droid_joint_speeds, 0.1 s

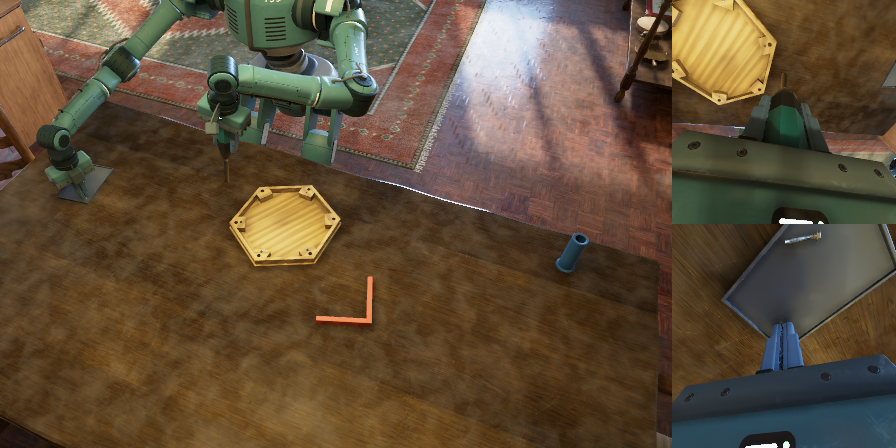R joints 54 28 -40 43 47 -85 -66, 583 -361 15, 0 0 -100, -93 36 0, 2. L joints 84 30 -68 90 -88 101 60, 485 101 283, -5 -17 -98, 0 -98 17, 34. Torso joints 400. Base. Camera 1259 703 1111, -59 -24 -77, -38 92 0

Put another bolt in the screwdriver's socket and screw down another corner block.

[0.01, 0.11, -0.12, 0.17, 0.13, -0.04, 0.09, 1.00, 0.00, 0.01, 0.00, 0.01, 0.00, 0.00, 0.01, 1.00, -0.002, 0.000, 0.000, 0.00]
